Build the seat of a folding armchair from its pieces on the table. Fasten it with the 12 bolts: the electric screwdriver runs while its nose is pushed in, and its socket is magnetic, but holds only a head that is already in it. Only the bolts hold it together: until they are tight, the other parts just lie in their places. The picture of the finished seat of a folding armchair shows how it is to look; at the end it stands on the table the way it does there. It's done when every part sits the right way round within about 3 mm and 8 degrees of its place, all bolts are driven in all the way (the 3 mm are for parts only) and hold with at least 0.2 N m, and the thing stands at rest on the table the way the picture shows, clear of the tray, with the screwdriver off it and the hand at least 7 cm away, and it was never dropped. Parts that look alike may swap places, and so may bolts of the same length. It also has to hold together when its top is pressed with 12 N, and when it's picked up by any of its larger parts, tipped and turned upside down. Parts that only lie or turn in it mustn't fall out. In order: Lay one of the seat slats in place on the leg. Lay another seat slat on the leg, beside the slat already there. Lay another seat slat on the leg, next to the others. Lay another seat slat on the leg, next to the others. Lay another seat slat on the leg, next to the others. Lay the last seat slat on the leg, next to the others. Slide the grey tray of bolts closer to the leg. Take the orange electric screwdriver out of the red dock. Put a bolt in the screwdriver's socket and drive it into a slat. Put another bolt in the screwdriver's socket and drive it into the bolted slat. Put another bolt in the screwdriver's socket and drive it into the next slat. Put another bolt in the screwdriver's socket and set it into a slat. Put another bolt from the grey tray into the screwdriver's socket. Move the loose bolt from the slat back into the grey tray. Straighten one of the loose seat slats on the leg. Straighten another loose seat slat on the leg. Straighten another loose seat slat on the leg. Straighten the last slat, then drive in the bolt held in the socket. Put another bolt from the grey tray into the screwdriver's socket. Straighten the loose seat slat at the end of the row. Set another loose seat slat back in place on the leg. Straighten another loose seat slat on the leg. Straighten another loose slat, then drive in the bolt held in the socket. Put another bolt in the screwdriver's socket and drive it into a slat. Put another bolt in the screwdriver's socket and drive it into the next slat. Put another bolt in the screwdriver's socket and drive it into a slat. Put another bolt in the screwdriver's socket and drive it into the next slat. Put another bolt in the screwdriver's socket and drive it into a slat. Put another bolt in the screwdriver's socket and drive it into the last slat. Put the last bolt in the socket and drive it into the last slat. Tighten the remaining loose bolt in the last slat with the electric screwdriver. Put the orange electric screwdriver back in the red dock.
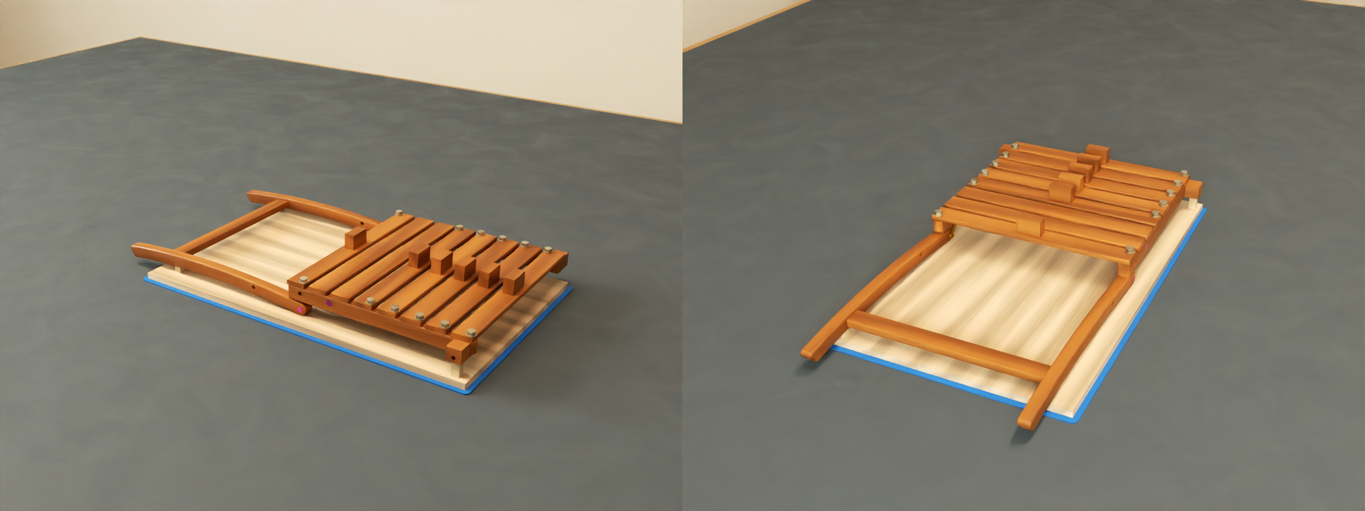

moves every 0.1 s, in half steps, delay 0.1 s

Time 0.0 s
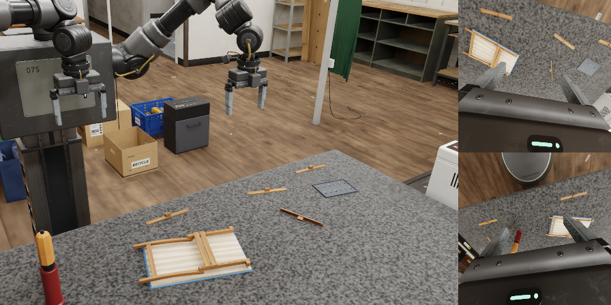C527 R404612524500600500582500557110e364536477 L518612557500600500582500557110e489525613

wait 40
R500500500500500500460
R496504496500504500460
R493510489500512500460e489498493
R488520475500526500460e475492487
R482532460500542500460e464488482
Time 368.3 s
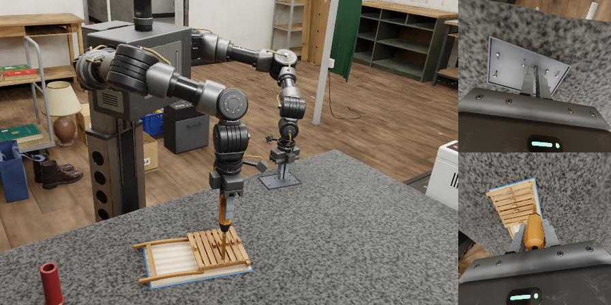C527 R506656482500600500529500404031e448565491 L563703617500600500587500549007e560603669

hold
R498498500
hold
R498498498
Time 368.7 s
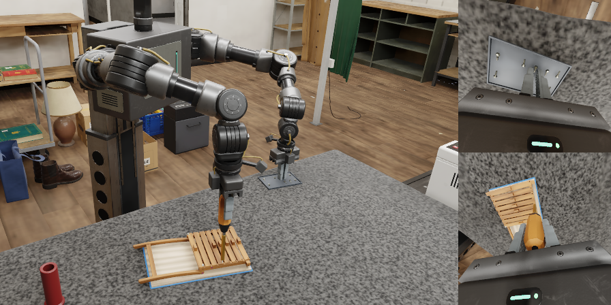C527 R505656482500600500529500404031e448566491 L563703617500600500587500549007e560603669

R502498498
R504498500
hold
R500498504
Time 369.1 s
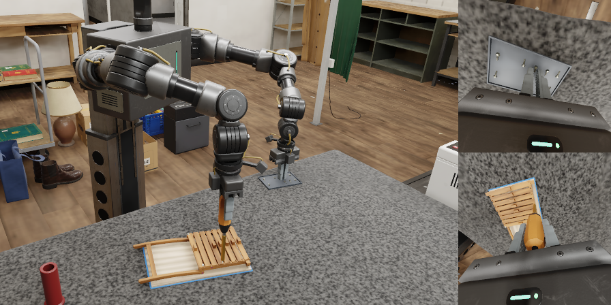C527 R506656482500600500529500404031e448566491 L563703617500600500587500549007e560603669

hold
R498498502
R498498500
R498498498
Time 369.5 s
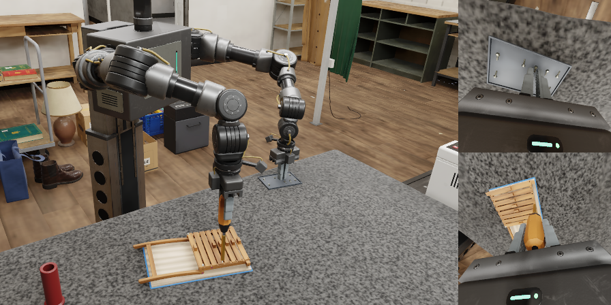C527 R505656482500600500529500404031e448566491 L563703617500600500587500549007e560603669

R500496498
R502496498
hold
R502498502
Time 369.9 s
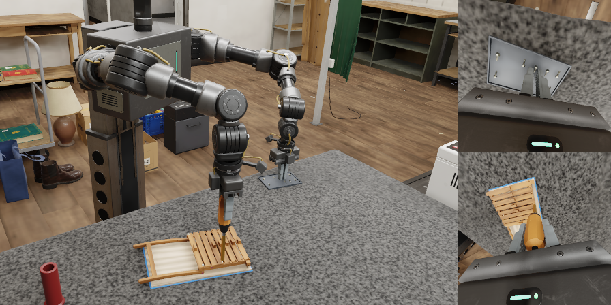C527 R506656482500600500529500404031e448566491 L563703617500600500587500549007e560603669

hold
R500500504
R498500502
R496500500
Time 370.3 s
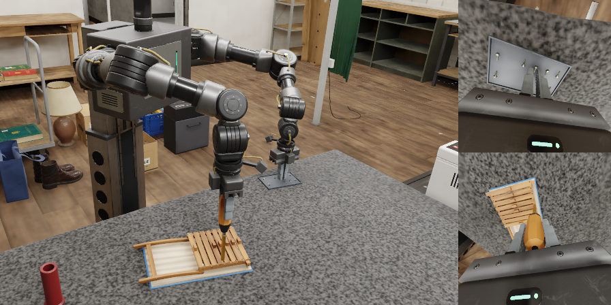C527 R506656482500600500530500404031e448566491 L563703617500600500587500549007e560603669

R498498498
R500498496
R502498498
hold
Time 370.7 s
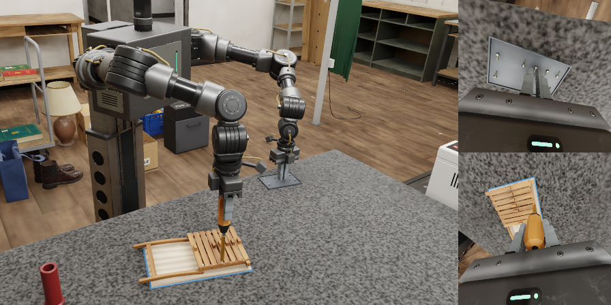C527 R505656482500600500529500404031e448566491 L563703617500600500587500549007e560603669

R502498502
hold
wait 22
L500502500500500500497
R502500502
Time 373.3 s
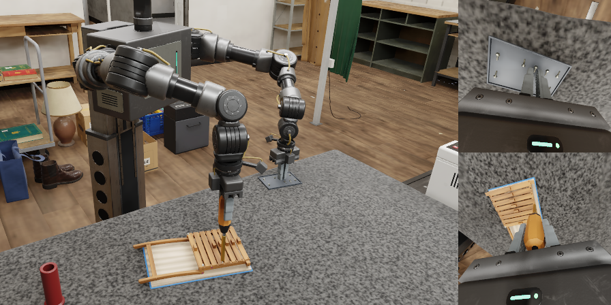C527 R506656482500600500529500404031e448566491 L563703617500600500587500549007e560603669

hold
R500502502
R498502500
L498502500500500500497
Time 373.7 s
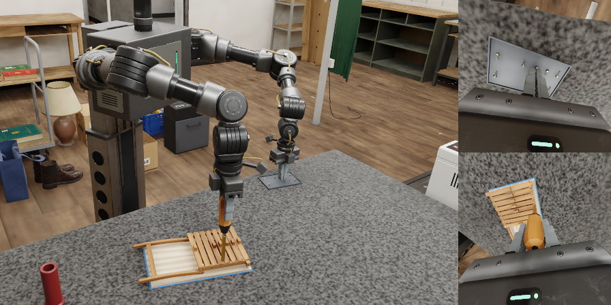C527 R506657482500600500529500404031e448566491 L563703617500600500587500549002e560603669

R502498500
hold
R504498502 L498502500500500500505
R502498504
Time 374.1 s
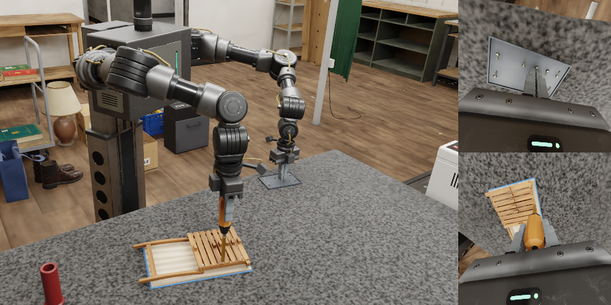C527 R506657482500600500529500404031e449566491 L563703617500600500587500549002e560603669

R500498504
R496498500
R496498498
hold
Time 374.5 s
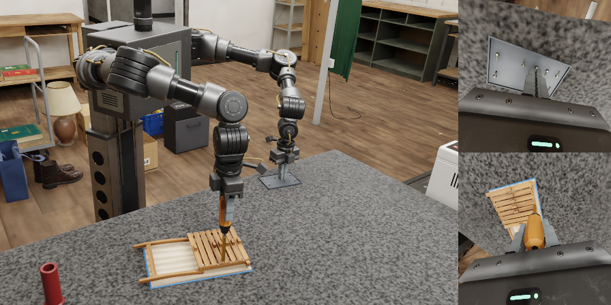C527 R506657482500600500529500404031e448566491 L563703617500600500587500549002e560603669

R500498498
R502500500
hold
R502498502
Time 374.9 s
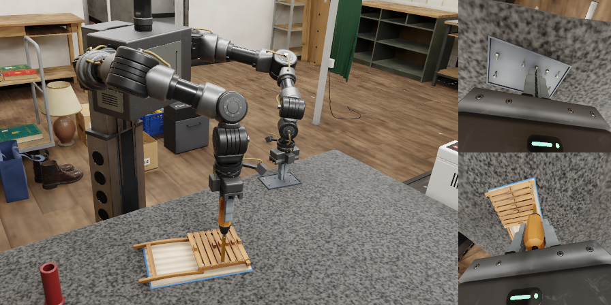C527 R506657482500600500529500404031e449567491 L563703617500600500587500549002e560603669

hold
R498498502
R496500502
hold
